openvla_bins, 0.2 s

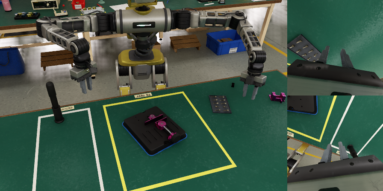R -254 -29 1107, 0 80 60, -59 49 -65, 23. L 545 1 1279, -2 90 44, 68 34 -65, 37. Base. Camera 841, 0 -80 -60

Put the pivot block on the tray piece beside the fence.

128 128 128 128 128 128 53 161 119 141 124 98 114 86 128 128 128
